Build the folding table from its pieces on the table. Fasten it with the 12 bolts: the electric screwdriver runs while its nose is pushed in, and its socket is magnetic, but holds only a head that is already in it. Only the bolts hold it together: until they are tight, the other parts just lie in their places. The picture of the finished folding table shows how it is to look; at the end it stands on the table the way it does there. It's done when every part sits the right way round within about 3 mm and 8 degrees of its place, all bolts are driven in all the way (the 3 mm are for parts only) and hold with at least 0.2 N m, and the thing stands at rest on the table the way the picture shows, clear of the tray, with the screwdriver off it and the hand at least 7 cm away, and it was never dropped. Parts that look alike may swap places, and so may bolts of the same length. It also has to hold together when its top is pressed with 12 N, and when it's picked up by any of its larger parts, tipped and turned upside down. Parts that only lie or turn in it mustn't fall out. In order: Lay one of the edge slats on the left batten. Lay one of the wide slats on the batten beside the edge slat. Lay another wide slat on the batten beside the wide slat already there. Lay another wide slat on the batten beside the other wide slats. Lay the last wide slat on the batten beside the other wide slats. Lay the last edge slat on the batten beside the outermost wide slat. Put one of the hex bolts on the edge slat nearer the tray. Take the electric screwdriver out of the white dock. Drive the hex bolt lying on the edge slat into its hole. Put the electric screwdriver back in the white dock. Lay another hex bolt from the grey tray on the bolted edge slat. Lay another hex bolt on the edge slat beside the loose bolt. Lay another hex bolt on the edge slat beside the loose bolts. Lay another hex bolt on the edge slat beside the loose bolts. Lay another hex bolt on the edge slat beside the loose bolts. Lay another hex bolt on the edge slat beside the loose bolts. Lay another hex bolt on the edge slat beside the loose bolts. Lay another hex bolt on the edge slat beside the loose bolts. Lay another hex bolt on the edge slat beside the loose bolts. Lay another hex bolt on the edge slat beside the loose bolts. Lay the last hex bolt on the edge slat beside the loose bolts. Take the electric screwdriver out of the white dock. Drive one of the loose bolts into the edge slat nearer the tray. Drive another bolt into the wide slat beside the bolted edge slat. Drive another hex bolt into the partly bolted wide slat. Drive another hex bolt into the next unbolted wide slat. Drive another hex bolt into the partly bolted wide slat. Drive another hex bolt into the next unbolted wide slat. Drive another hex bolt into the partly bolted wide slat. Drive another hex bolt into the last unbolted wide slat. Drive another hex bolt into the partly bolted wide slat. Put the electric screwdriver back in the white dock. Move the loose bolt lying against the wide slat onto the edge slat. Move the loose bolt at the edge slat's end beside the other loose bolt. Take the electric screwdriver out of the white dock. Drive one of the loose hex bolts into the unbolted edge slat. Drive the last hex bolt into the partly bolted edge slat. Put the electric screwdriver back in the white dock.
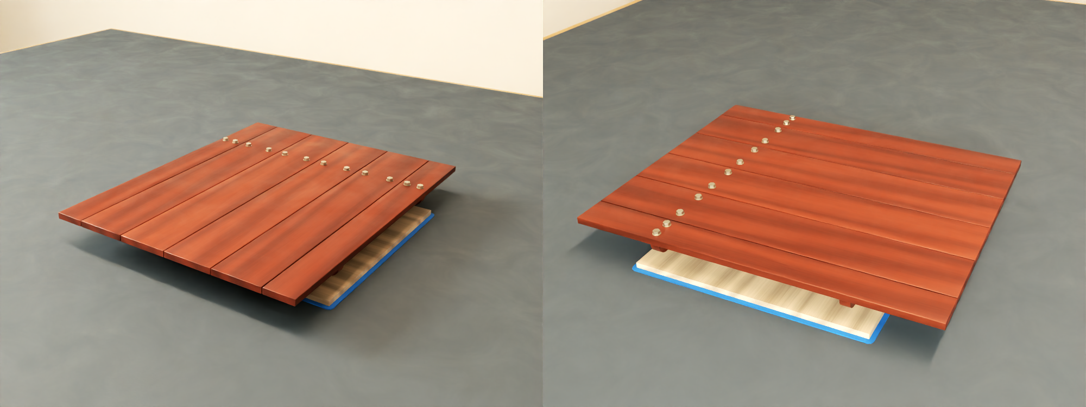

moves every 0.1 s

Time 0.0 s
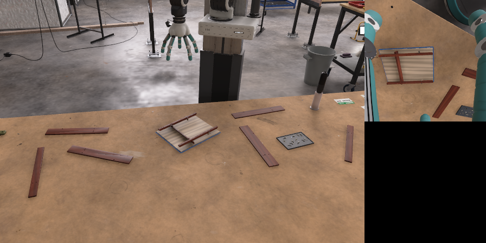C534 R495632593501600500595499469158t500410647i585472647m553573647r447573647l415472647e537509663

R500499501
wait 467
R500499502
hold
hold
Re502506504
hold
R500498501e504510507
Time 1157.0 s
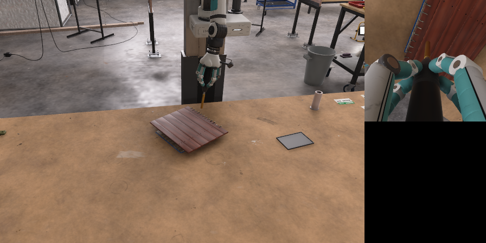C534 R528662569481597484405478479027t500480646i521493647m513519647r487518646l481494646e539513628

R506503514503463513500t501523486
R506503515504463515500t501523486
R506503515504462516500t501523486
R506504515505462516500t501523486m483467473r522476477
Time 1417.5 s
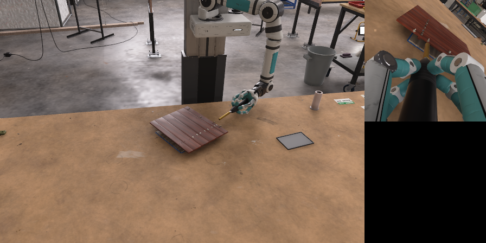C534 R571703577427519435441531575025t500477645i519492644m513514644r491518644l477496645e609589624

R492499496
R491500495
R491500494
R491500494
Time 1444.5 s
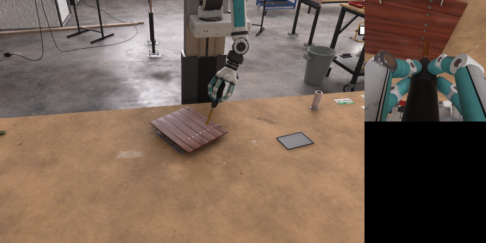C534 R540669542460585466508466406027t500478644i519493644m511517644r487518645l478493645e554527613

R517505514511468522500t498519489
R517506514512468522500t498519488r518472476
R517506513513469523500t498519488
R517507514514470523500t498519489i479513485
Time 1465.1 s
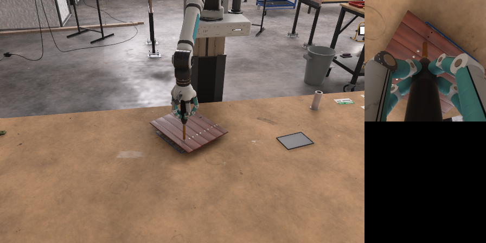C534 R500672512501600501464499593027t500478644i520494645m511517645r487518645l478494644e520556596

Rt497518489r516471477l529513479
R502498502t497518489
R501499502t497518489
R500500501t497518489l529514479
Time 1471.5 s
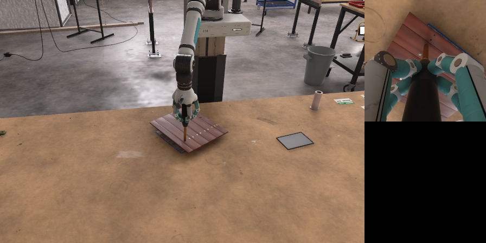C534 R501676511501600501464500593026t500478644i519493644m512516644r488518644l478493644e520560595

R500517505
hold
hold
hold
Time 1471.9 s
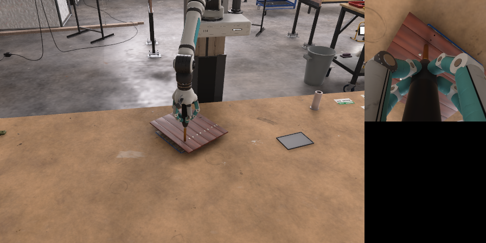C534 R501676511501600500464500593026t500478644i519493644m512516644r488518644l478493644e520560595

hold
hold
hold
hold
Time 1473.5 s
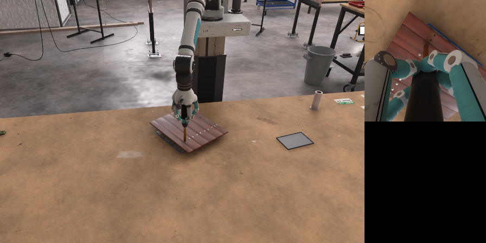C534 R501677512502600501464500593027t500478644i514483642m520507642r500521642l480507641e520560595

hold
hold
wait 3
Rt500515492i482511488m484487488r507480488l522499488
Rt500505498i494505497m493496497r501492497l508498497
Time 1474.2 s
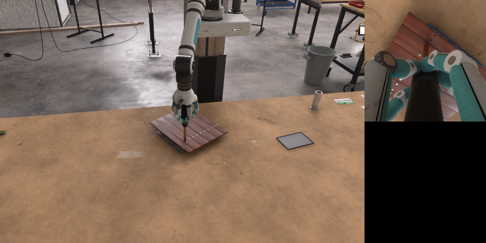C534 R501677512501600501464500593027t500478644i514483642m520507642r501521642l480507641e520560595

Rt500499500i500501500m500501500r499500500l500499500
R500514504i501500500r499500500l499499500
Rt500499500m500501500r499500500
Ri501500500r499500500l500499500
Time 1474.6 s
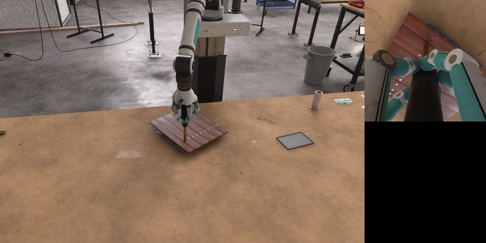C534 R501677512501600501464500593031t500476645i515482643m522508642r500523642l477507642e520560595

Rt500497500i503500500m501502500r498501500l498498500
Ri504500500m501503500r497502500l498498500
Ri503500500m501503500l498498500
Rt500500499i501500500m501501500r499501500
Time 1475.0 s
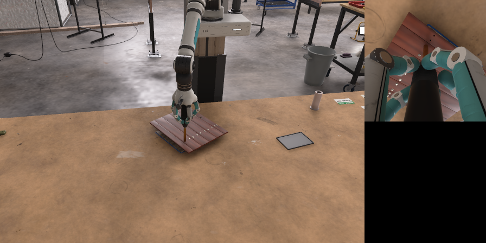C534 R501677511501600500464500593035t500474645i519482643m523511642r497525642l475505642e520560595

R501513505t500501500
R501509505t500499501i504502502m499504502r495500502l498496502
R501505505t500497501i507505502m497509503r490500503l497491503
R500498504t500496502i508506503m496510504r489500504l497490504
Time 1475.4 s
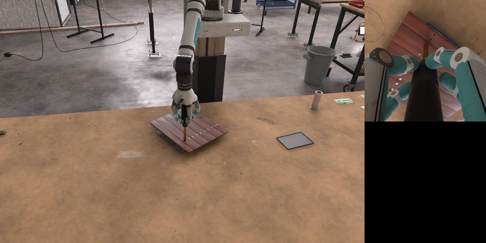C534 R501677512501600501464499593038t500472645i523486644m521517644r490525644l473499644e520559595

R500493503t500499502i505507503m495508503r491498503l499490503
R499493501501500498500t500503501i500505502m495502502r497496502l503495502
R498496499502500496500t500504500i497504501m496499500r500496501l504498501
R498499500502500497500t500507497i491504496m493492496r505492496l509502496
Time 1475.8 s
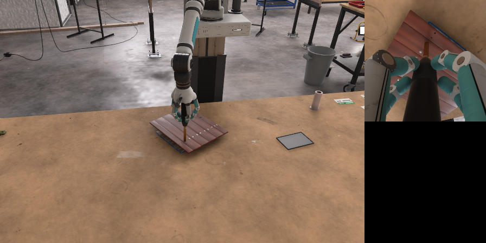C534 R501675511505600503464499593035t500474646i524492647m515521647r485521647l475492647e519559595

R499502501t500514493i481506490m488484490r511484490l519506490
R500503502t500500501i501500501m501501501r499500501l500500501
R500504502t500499500i499500500m500500501r500499500l501501500
Rt500504498i494502497m496495497r504494497l507503497
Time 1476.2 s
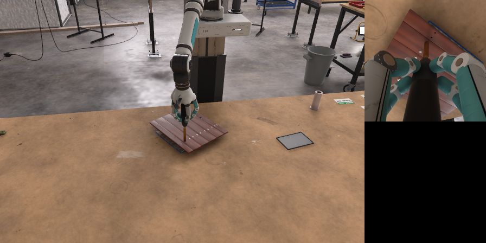C534 R501676512505600504464499593031t500476646i522493646m514519646r486519646l477492646e519561595

Rt500507496i489504494m493490494r507490494l511504494
R500502501t500506498i491503496m494492496r506491496l509504496
Rt500511495i484505491m490486491r510485491l517506491
Rt500519489i474509483m483478482r516477482l527510482
Rt500521487i471510480m482476479r518474479l530510479
R501501501m482476480
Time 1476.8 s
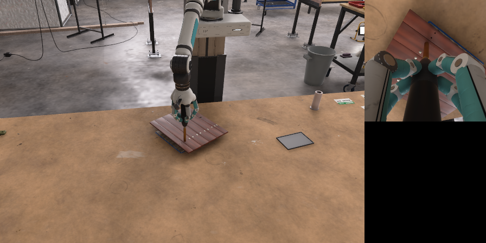C534 R501676512505600504464499593027t500478644i520494644m512517644r488518645l479492645e519561595

R501498501t500520488i472509481
R500493501l529511480
R500488501
R500481501
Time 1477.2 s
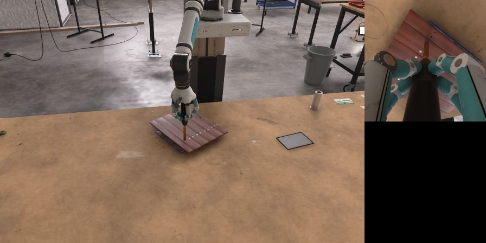C534 R501673511505600504464499593027t500478644i520494644m512517644r488518645l479493645e519560595

R501478502
R501478502
R500482501
R500491502
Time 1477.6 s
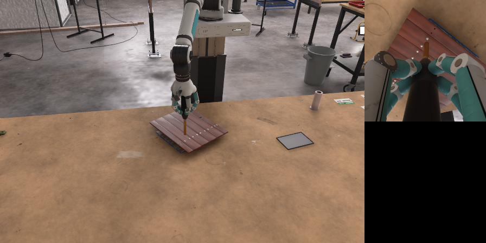C534 R501666512505600503464499593027t500478644i520494644m512517644r488518645l479493645e519555597

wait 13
Rm482476480
hold
hold
hold
Rt500520489
hold
Rl529512479
hold
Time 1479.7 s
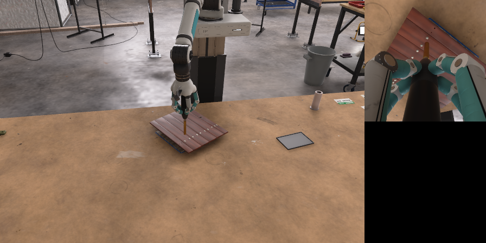C534 R501666512505600504464498593027t500478645i520494644m512517645r488518645l479493645e519554597

Rr517474479
hold
hold
hold
hold
Ri473509482
hold
hold
hold
hold
Rm481476480
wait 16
Rt499520488
Rt499520488
Rt499520488
Rt499520488
Rt499520488r517473479
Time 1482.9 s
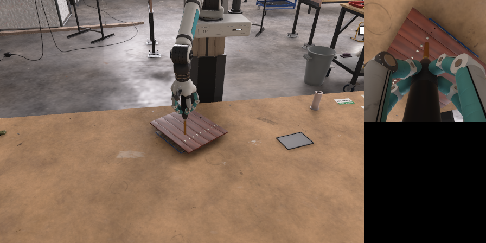C534 R501666512505600504464498593027t500479645i520494644m512517645r487518645l479493645e519554597

Rt499520488
Rt499520488l529513478
Rt499520488
Rt499520488m482476479
Rt499520488
Rt499520488
Rt499520488
Rt499520488
Rt499520488
Rt499520488i473508483
Rt499520488
Rt499520488
Rt499520488
Rt499520488
Rt499520488
Rt499520488
Rt499520488
Rt499520488
Rt499520488
Rt499520488
Rt499520488
Rt499520488
R500493501t499520488l530513478
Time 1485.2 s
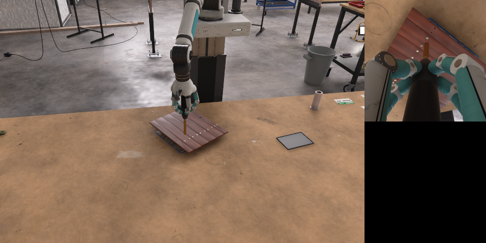C534 R501666512505600504464498593027t500478645i520494645m512517645r487518645l479493645e519554597

R500485500t499520488
R501472501t499520488
R505461503500499500500t499520489
R515460507499496500500t499520489
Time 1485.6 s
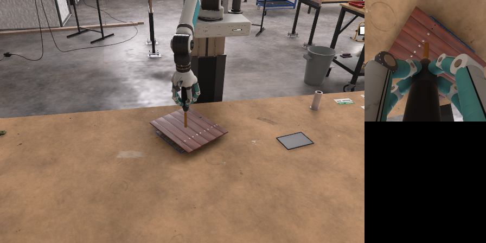C534 R502654512505600503463499593027t500478645i520494645m512517645r487518645l479493645e520548600

R530472514500491500500t499520489
R542485519500488500500t499520488
R547494522500487500500t499520488
R548497523499486500500t499520488
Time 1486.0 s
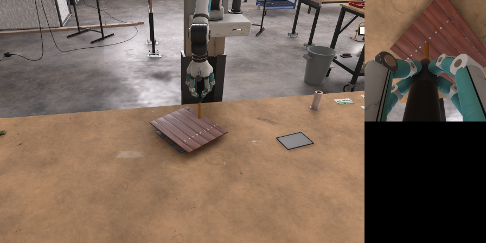C534 R520649520504600503447499585027t500479645i520494645m512517645r487518645l479493645e528536605

R547497525500486500500t499520488i474508483
R547496525500487500500t499520488
R548498524500487499500t499520488
R548499523500486499500t499520488
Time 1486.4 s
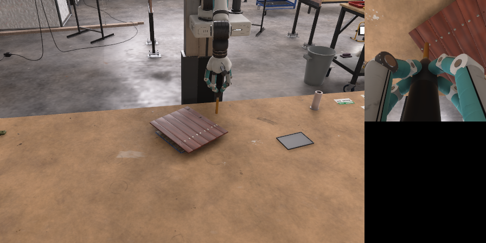C534 R540649530503600503431500573027t500479645i520494645m512517645r487518645l479493645e538527611

R547499523500486500500t499520488
R546498523499487500500t499520488
R547497523500487499500t499520488
R548497523500486499500t499520488
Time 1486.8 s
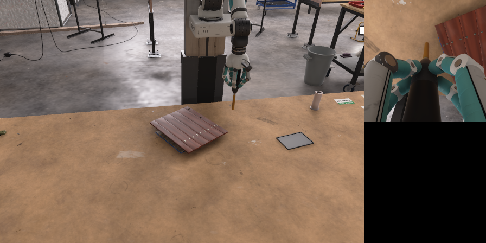C534 R561648540502600503418500557027t500479645i520494645m512517645r487518645l479493645e547522616

R548497523500486500500t499520488
R547498523500487500500t499520488
R546498523500487500500t499520488
R545499523500486499500t499520488m482476480
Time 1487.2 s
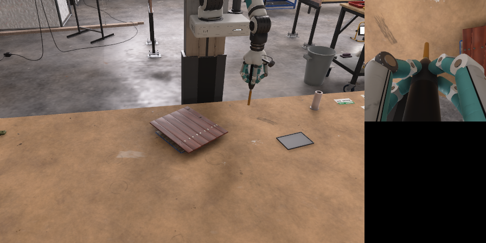C534 R581648550501600503408500540027t500479645i520494645m512517645r487518645l479493645e556520621

R545498522500486499500t499520488
R545498522500487499500t499520488
R546497522500487500500t499520488
R546498522500486500500t499520488
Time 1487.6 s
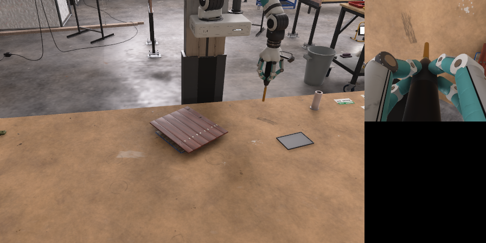C534 R601648559500600503402499520027t500479645i520494645m512517645r487518645l479493645e564519625

R546498523500486499500t499520488
R546498523500487499500t499520488r518473479
R545498523500487500500t499520488
R546499523500486500500t499520488
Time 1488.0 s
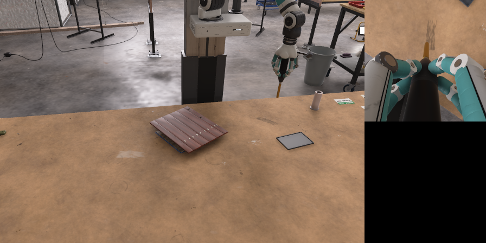C534 R621649569499600503400499500027t500479645i520494645m512517645r488518645l479493645e573520629

R547499524500486499500t499520488
R547498524501487499500t499520488
R547498522501487500500t499520488l530513477
R547498521500486500500t499520488
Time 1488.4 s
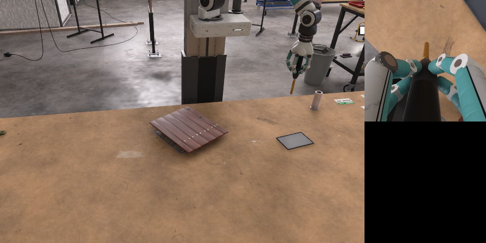C534 R642649578498600504402499480027t500479645i520494645m512517645r488518645l479493645e583524633

R547499522500486499500t499520488r517473478
R546498523500487499500t499520488
R547497523500487500500t499520488
R547497523500486500500t499520488
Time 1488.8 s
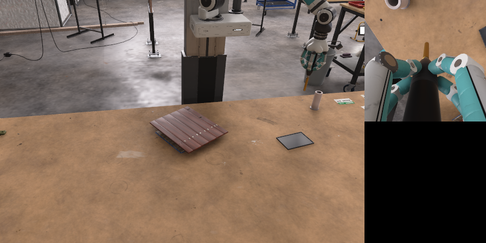C534 R663649588497600503408499461027t500479645i520494645m512517645r488518645l479493645e593530636

R548498524501486499500t499520488
R546499523501487499500t499520488
R543498521500488499500t499520488
R535498517500489500500t499520488
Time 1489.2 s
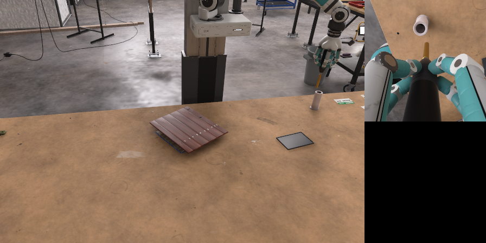C534 R682649597497600503417499444027t500479645i520494645m512517645r488518645l479493645e604539640

R525497513500492500500t499520488
R514498508500495499500t499520488
R505497504t499520488i475509483
Rt499520488
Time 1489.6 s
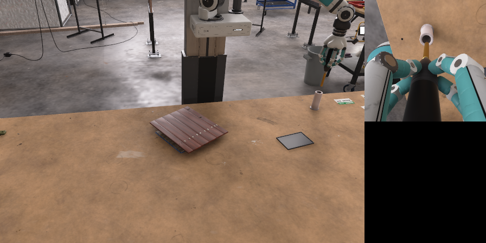C534 R688649600497600503421500439027t500479645i520494645m512517645r488518645l479493645e607543641

Rt499520488
Rt499520488
Rt499520488
Rt499520488
R499498501t499520488l531512477
Rt499520488
R499500501t499520488
R498506501t499520488
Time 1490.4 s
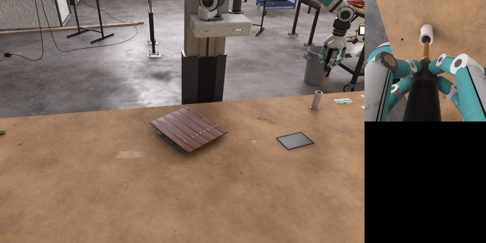C534 R688649600497600503421500439027t500479645i520494645m512517645r488518645l479493645e608543641

R497513501t499520488
R497520502t499520488
R497524503t499520488
R498526503t499520488
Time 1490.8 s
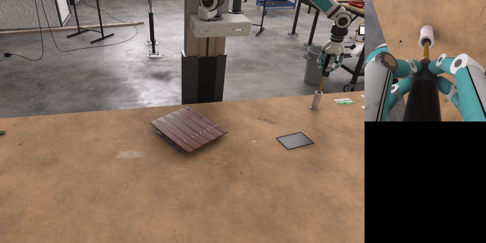C534 R687658600497600503421500439027t500479645i520494645m512517645r488518645l479493645e609547640

R498526502t499520488m482477480
R499526501t499520488
R498526501t499520488
R498526501t499520488
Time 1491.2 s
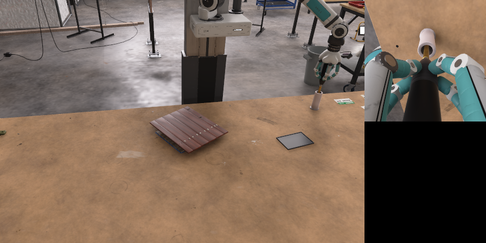C534 R687670600497600503421500439027t500479645i520494645m512517645r488518645l479493645e612554639

R497524501t499520488i475508484
R498520500t499520488
R498514500t499520488
R499506501t499520488
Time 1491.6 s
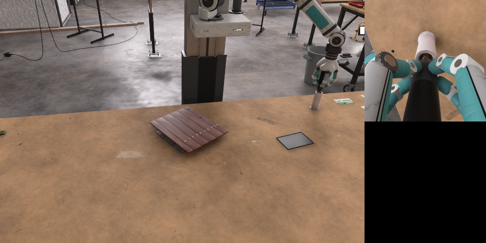C534 R687680600497600503421500439027t500479645i520494645m512517645r488518645l479493645e614560638

Rt499520488
R499497501t499520488
Rt499520488
Rt499520488
R499498501t499520488r517472478
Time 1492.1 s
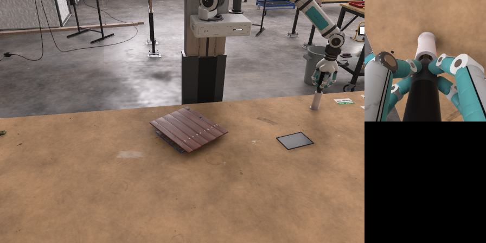C534 R687680600497600503421500439027t500479645i520494645m512517645r488518645l479493645e614560638

R499501501t499520488
R499503501t499520488
R499504501t499520488
R499503501t499520488l531513477
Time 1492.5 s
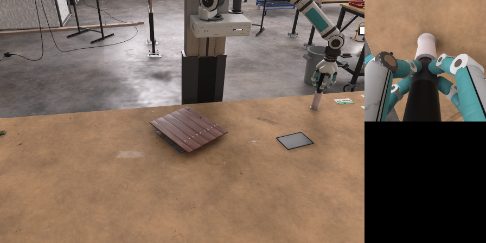C534 R687682600497600503421500439027t500479645i520494645m512517645r488518645l479493645e614561638

R498504502t499520488
R498504502t498520488
R498504502t499520488
R498498501500500500500t499520488i475509484
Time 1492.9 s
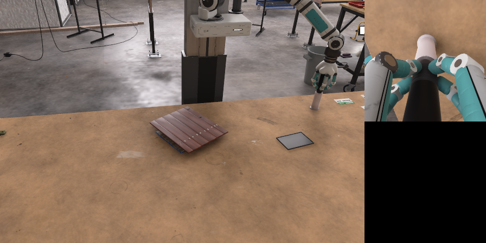C534 R687683600498600503421500439027t500479645i520494645m512517644r488518645l479493645e615562637

Rt498520488
R498498501t498520488
Rt498520488
Rt498520488
Rt498520488
Rt498520488
R497499502t499515491i481507489m486482487r513478485l524510484
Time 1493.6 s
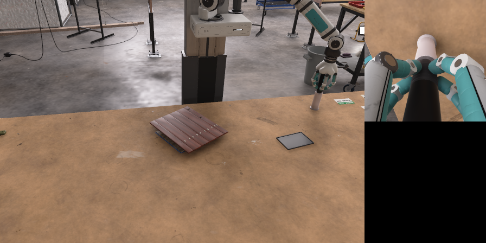C534 R687683600498600503421500439027t500478645i520494645m512517645r488518645l479493645e614562638

Rt500505498i493502497m495493497r505492496l509504496
Rt500499500i499500500m499500500r500500501l500500501
R498499501501500501500i500500499m500501500r499500500l499500500
Rt500500499i500500499r499500499
